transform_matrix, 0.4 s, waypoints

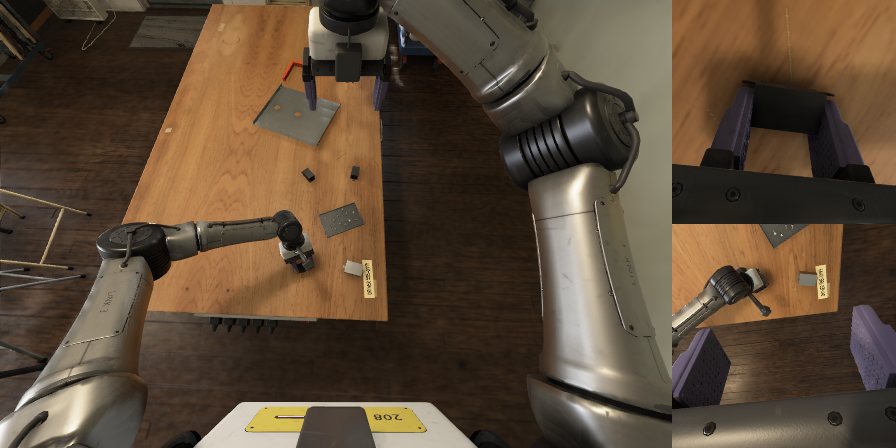R 540 -14 515, -1 0 -100, 0 -100 0, 94. L 368 112 22, -44 -18 -88, -38 93 0, 44. Base. Head 0 69. Camera 216 0 778, 36 0 -93, 0 -100 0
right matrix: 1.000 0.003 -0.012 0.540 0.003 -1.000 0.002 -0.014 -0.012 -0.002 -1.000 0.515; gripper: 0.094
left matrix: -0.817 -0.376 -0.437 0.368 -0.331 0.927 -0.178 0.112 0.472 -0.001 -0.882 0.022; gripper: 0.044
base: 0.000 0.000 0.000
head: 0.002 1.200

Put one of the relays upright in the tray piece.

left matrix: -0.837 -0.376 -0.398 0.369 -0.339 0.927 -0.163 0.112 0.430 -0.001 -0.903 0.033; gripper: 0.034
